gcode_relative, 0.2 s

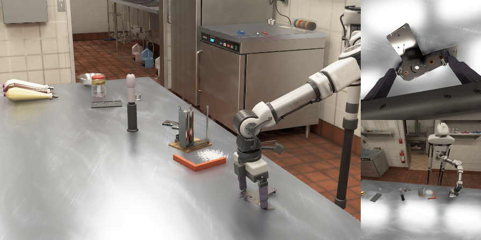R 772 229 19, -15 -5 -99, -2 100 -4, 108. Base. Camera 1420 1350 648, -34 -89 -30, -93 36 -1

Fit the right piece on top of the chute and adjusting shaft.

G91 G1 X0.0 Y0.0 Z0.0 A0.0 B0.0 C0.2 S68.2
